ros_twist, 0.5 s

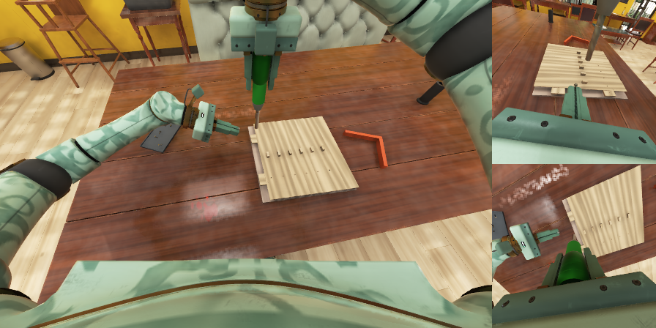R 509 -30 277, -1 0 -100, 0 -100 0, 37. L 527 36 102, 0 -91 -41, -100 2 -3, 2. Base. Head 0 60. Camera 175 0 500, 50 0 -87, 0 -100 0

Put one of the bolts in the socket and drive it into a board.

right_twist: {linear: {x: 0.000, y: 0.000, z: 0.000}, angular: {x: 0.00, y: 0.00, z: 0.00}}
right_gripper: {position: 0.020}
left_twist: {linear: {x: -0.012, y: -0.090, z: 0.008}, angular: {x: -0.34, y: 0.05, z: 0.02}}
left_gripper: {position: 0.000}
cmd_vel: {linear: {x: 0.000, y: 0.000}, angular: {z: 0.000}}
head: {pan: 0.00, tilt: 0.00}
